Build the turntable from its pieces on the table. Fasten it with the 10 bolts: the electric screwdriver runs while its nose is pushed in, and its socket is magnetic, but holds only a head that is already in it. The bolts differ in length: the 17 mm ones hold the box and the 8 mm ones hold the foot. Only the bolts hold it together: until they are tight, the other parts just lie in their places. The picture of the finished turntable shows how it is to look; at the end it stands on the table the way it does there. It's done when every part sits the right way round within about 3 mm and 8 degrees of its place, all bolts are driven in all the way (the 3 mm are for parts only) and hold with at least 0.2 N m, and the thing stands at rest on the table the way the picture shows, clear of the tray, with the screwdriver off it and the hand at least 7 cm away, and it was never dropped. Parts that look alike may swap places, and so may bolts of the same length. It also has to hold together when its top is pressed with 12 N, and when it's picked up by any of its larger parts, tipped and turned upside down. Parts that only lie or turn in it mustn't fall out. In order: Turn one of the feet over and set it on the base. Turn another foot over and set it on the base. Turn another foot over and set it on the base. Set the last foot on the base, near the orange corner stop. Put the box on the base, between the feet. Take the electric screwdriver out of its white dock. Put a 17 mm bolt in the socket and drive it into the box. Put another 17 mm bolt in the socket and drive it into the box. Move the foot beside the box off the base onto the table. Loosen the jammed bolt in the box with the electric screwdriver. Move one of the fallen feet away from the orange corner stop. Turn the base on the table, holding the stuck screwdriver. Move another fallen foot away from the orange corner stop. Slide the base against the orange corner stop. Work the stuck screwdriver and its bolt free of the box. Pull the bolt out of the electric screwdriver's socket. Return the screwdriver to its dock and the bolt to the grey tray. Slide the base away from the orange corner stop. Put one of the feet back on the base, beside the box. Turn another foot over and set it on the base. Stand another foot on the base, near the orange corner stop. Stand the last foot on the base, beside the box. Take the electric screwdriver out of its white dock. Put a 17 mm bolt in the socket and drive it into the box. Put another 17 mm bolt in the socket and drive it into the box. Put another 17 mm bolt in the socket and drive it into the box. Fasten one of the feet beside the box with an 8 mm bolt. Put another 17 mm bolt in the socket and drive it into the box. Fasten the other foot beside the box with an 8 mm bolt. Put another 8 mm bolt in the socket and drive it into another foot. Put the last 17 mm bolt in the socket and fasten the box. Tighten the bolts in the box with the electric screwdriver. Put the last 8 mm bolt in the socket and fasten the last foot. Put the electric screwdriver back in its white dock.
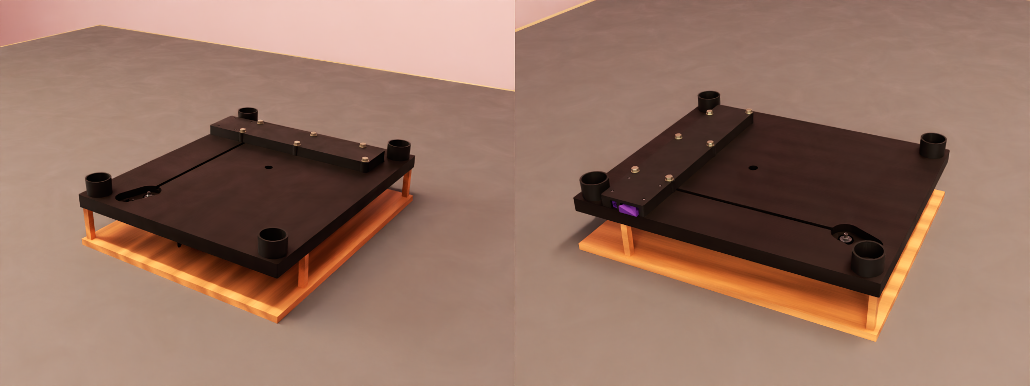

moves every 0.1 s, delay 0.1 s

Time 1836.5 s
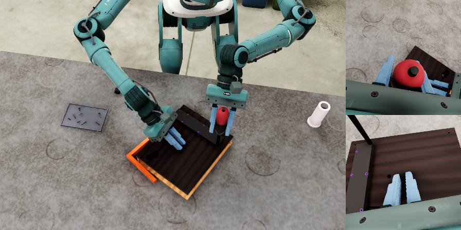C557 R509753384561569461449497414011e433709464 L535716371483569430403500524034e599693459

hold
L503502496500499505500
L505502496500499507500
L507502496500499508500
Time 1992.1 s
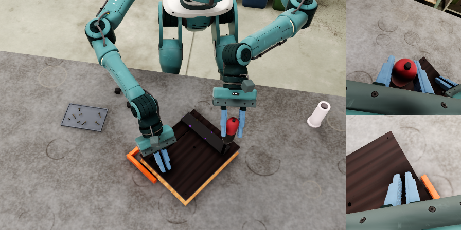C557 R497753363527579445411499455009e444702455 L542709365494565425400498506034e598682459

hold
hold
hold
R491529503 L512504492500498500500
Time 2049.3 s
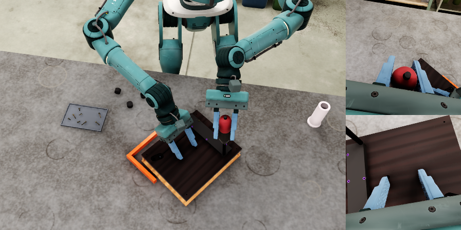C557 R514753379540581456428498431056e442703456 L537709363492560420402511518034e594683459

L498502497501500502500
L497503497
L497503496
hold
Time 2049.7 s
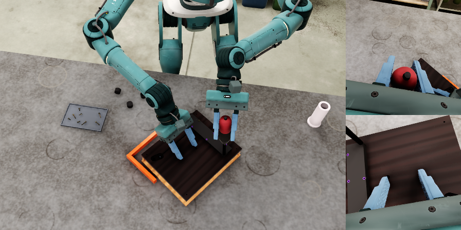C557 R514753379540581456428498431056e442703456 L537709362492560420402510518034e594683459

L497502497
hold
hold
hold
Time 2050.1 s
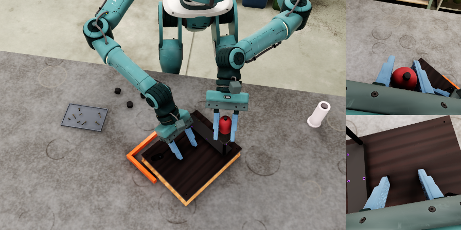C557 R514753379540581456428498431056e442703456 L537709362492560421402510518033e594683459

hold
hold
hold
hold
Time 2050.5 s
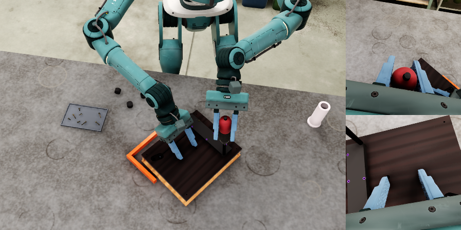C557 R514753379540581456428498431056e442703456 L537709362492560421402510518034e594683459

hold
L498503497
L498502498
hold
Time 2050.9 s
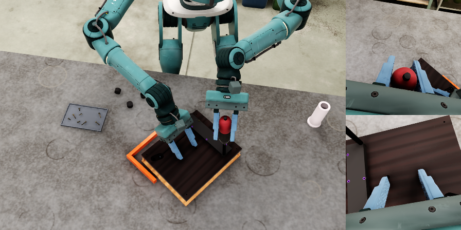C557 R514753379540581456428498431056e442703456 L537709362492561421402510518034e594683459

L498503497
hold
L498502497
hold
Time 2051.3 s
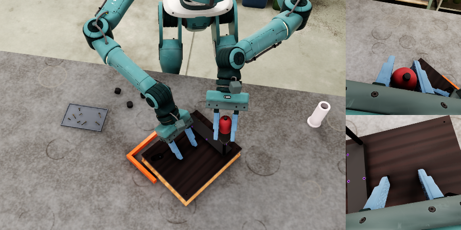C557 R514753379540581456428498431056e442703456 L537709362492561421402510518034e594683459

L498503497
L498502498501500501500
L497503498
L498502498
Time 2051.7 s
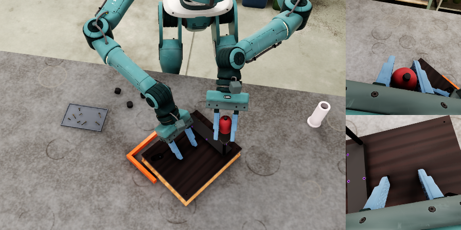C557 R514753379540581456428498431056e442703456 L537709362492561421402510518034e594683459

hold
L499502498
L500502498
L501502498500500502500
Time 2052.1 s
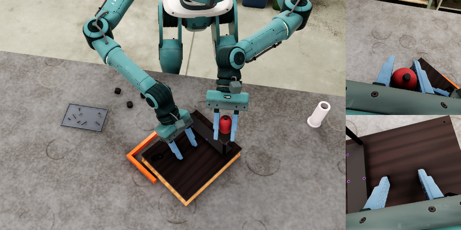C557 R514753379540581456428498431056e442703456 L537709362491561421402510518033e594683459

L501502498
L502502498
L502502498
L501502498501500502500
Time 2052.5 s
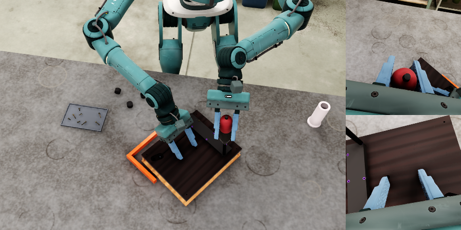C557 R514753379540581456428498431056e442703456 L538709363491561421402509518034e595683459

hold
hold
hold
hold
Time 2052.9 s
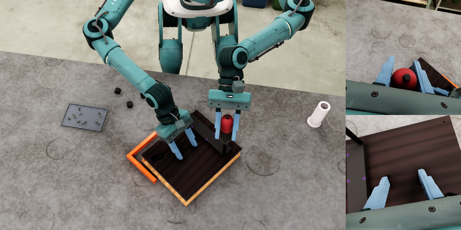C557 R514753379540581456428498431056e442703456 L538709363490561421402508518034e596683459

L500503497500499501500
L500502497
hold
hold
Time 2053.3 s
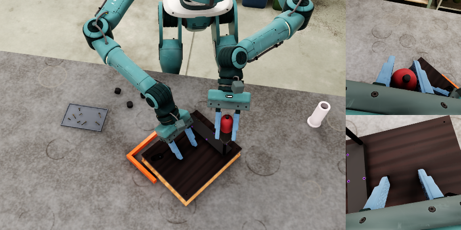C557 R514753379540581456428498431056e442703456 L538709363491561422402508518033e595683459

hold
hold
hold
hold
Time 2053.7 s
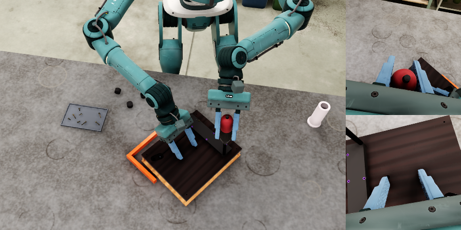C557 R514753379540581456428498431056e442703456 L538709363491561421402508518034e595683459

hold
hold
hold
hold
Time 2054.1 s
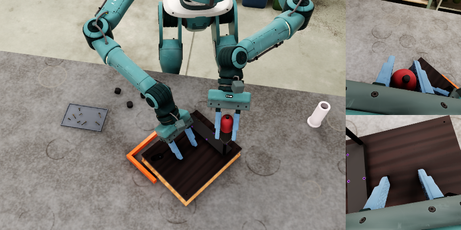C557 R514753379540581456428498431056e442703456 L538709363491561421402508518034e595683459

hold
hold
hold
hold
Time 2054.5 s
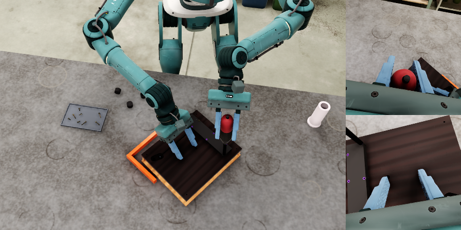C557 R514753379540581456428498431056e442703456 L538709363491561421402509517034e595683459

hold
hold
hold
hold
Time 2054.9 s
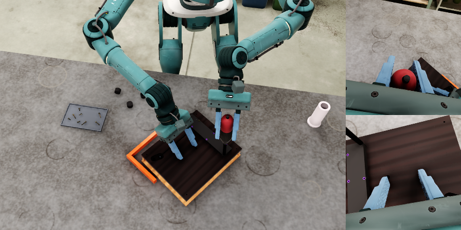C557 R514753379540581456428498431056e442703456 L538709363491561421402509518034e595683459

hold
hold
hold
hold
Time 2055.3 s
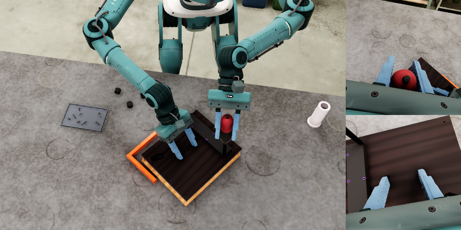C557 R514753379540581456428498431056e442703456 L538709363491561421402508518034e595683459

hold
hold
hold
hold
